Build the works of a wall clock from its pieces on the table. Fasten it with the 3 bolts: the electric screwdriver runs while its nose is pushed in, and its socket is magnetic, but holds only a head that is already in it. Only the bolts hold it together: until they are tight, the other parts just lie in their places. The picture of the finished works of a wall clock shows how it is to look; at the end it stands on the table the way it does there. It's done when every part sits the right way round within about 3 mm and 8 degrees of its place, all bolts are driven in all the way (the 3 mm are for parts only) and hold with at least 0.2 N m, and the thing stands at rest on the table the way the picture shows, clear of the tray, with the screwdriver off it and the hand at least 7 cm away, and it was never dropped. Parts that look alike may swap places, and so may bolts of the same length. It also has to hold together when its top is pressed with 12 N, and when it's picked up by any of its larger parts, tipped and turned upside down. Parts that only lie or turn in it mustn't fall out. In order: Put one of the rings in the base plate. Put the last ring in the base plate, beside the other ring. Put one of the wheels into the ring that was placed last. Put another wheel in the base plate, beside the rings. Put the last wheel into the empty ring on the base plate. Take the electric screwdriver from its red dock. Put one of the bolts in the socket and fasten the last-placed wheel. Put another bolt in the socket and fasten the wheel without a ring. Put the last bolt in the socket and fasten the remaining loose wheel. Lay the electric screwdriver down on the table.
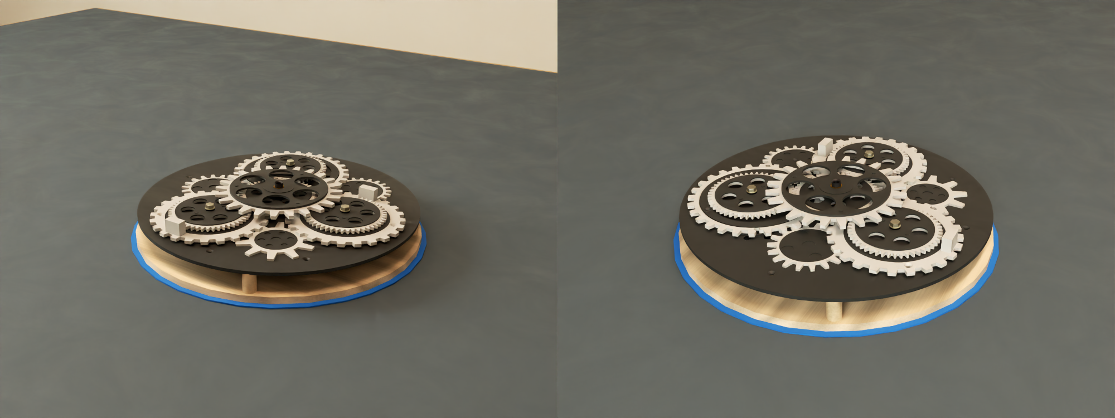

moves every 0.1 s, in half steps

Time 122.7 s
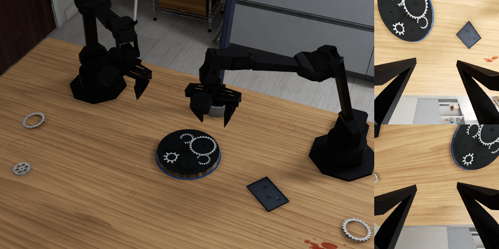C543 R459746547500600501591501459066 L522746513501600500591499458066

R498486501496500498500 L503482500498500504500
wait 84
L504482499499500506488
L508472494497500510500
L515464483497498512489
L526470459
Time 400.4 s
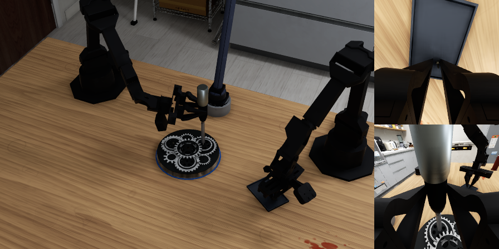C543 R516761545597515484485493401029 L568807495490598514576499565017

hold
L492498496
L492494496
L491484495
L491472492
L493458485
L498450481
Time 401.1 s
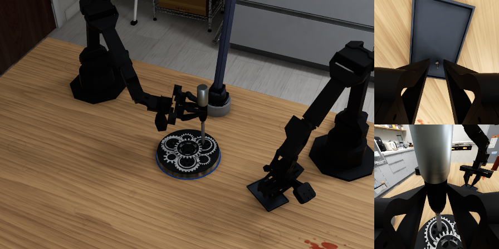C543 R516761545597515484485494401029 L567806495490598515577498564022

L498448478495498504500
L497454480
hold
hold
hold
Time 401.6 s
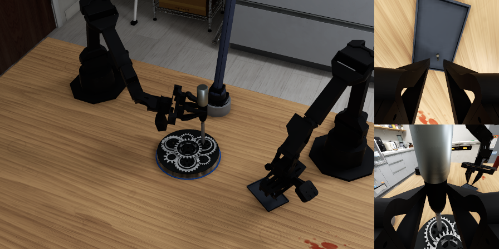C543 R516761545597515484484494401029 L568802494491598516576496564022

hold
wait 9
R500484500498500497500 L494480492495498507492
R500460500493500495500 L500496497494492505500
R500440497489500493500 L504512502494484505500
R499428498488500492500 L505520503495472504500
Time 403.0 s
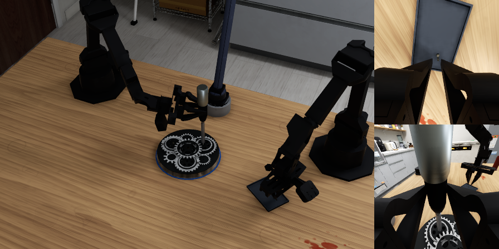C543 R516760545597515484485494401029 L569803494491598515574497567014

R496420498 L501520502497466502500
R496420498 L500514500498470501500
R496424501 L499512498498480501500
R500438503 L500512500
R501448504491502492500 L500512500
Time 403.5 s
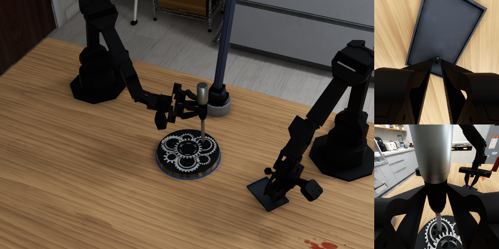C543 R516758544598515484485493401029 L569807494488599512562498578014

R502450506 L500510500
hold
L496502498497498502500
L493496495495498504486
hold
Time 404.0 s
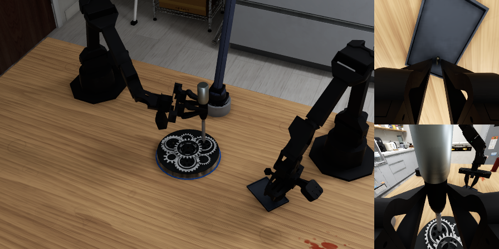C543 R516758545598515484485493401029 L569807494487599512561499579014

hold
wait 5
L496494498
L493488495495500504500
L492478493
L489466493
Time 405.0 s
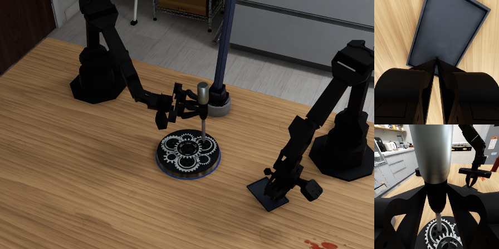C543 R516758545598515484485493401029 L569807494487599511561499579002

L489452493
L489438493495502507500
L489434493
L491442492
hold
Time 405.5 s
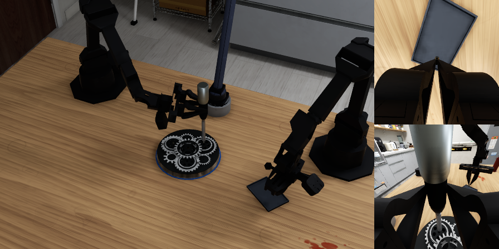C543 R516758545598515484485493401029 L569801494487599512562499579002

hold
hold
hold
hold
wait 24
R497456505 L495478491494504505500
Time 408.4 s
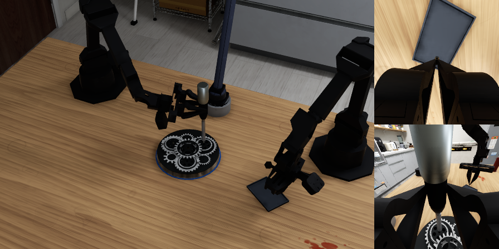C543 R516758545598515484485493401029 L569800494487599512562499579002

R496464508 L497480490493510503500
R495476509 L504488486490526497500
R493488508 L512496483485542491500
R495492507 L518498478483558485500
R495492504 L521500475481568482500
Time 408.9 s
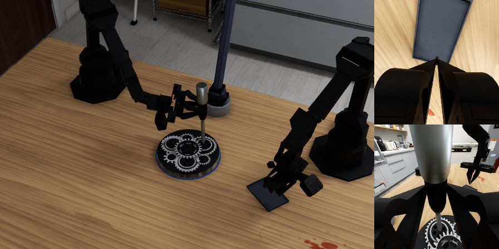C543 R516760546598514483484491402029 L571800493492599509573500569002

R496490501498500494500 L522496470481576479500
L521490465480578478500
R498484494 L521486463480580475500
R500478487 L519484459480580472500
R503476490 L516480456482580471500
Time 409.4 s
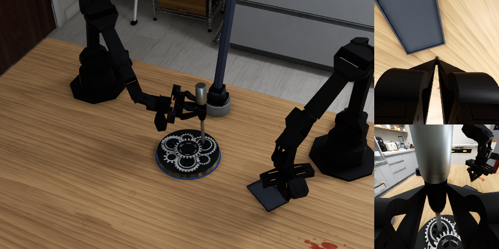C543 R515761546598513483485491402029 L577800487510599494598491518002

R503474495 L514478453483578470500
R503468498 L513476452485578468500
R503462495 L511474450484576467500
R501458494 L507470448484576464500
R498458497 L504464448484574461500
